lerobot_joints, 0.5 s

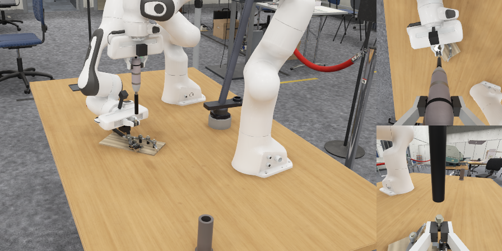R joints 20 40 13 120 97 78 19, 419 98 872, -34 94 -2, 94 34 -1, 4. L joints 28 -21 7 140 4 60 -48, 414 111 1099, 0 -2 -100, -98 -18 0, 32. Camera 856 1510 1522, -39 -83 -41, -91 41 4
{"right_j1.pos": 20.1, "right_j2.pos": 39.7, "right_j3.pos": 12.8, "right_j4.pos": 120.3, "right_j5.pos": 96.5, "right_j6.pos": 78.2, "right_j7.pos": 19.4, "right_grip.pos": 5, "left_j1.pos": 27.8, "left_j2.pos": -20.8, "left_j3.pos": 6.6, "left_j4.pos": 139.7, "left_j5.pos": 3.7, "left_j6.pos": 60.2, "left_j7.pos": -47.7, "left_grip.pos": 40}

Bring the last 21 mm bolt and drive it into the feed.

{"right_j1.pos": 20.2, "right_j2.pos": 39.7, "right_j3.pos": 13.0, "right_j4.pos": 120.4, "right_j5.pos": 96.8, "right_j6.pos": 77.9, "right_j7.pos": 19.4, "right_grip.pos": 0, "left_j1.pos": 27.8, "left_j2.pos": -20.2, "left_j3.pos": 6.6, "left_j4.pos": 140.2, "left_j5.pos": 3.7, "left_j6.pos": 59.1, "left_j7.pos": -47.8, "left_grip.pos": 0}
